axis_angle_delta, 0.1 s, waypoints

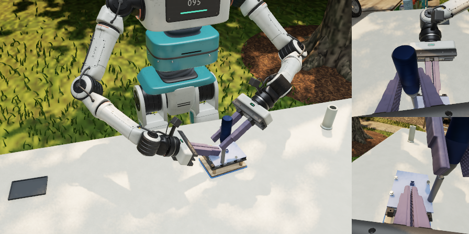R 459 -39 64, -2 90 -43, 100 3 1, 2. L 509 -57 153, 15 -84 -52, -98 -18 0, 32. Base. Camera 1190 -456 831, -75 28 -60, 35 94 0

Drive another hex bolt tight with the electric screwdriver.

right position: -0.1 -0.2 -0.7; rotation: -0.95 0.30 0.05 1.0; gripper: 0.6
left position: 0.0 0.1 -1.0; rotation: 0.76 -0.62 -0.18 0.5; gripper: 2.3
base: 0.0 0.0 0.0
